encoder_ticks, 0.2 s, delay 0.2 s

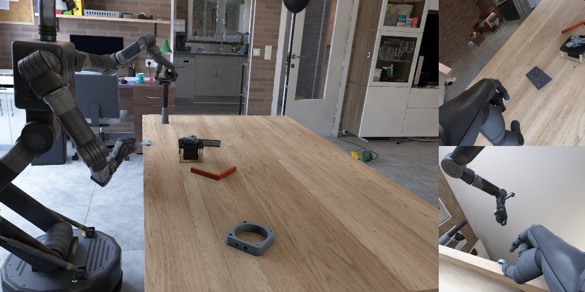R joints 35 10 -112 69 -108 -89 141, 330 105 4, 77 64 0, 0 0 100, 15, tips 15 26 124, 15 67 125, 6 44 74, -10 40 66, -21 39 60. L joints 70 62 -43 111 74 -83 21, 489 285 272, 0 -1 -100, -94 35 -1, 27, tips 16 -17 106, 16 -76 107, 6 -43 74, -10 -40 66, -21 -39 59. Torso joints 264. Base. Camera 368 -1547 536, 21 93 -31, 98 -20 5
2442,2161,776,2829,815,1032,3650,15,15,26,124,15,67,125,6,44,74,-10,40,66,-21,39,60,2840,2751,1559,3306,2887,1104,2285,27,16,-17,106,16,-76,107,6,-43,74,-10,-40,66,-21,-39,59,264,0,0,2048

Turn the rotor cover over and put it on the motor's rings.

2443,2149,781,2809,820,1033,3665,15,15,26,124,14,67,126,6,44,74,-10,40,66,-21,39,59,2840,2750,1559,3306,2887,1104,2285,27,17,-18,106,16,-76,108,6,-43,73,-10,-40,66,-21,-39,59,264,0,0,2048
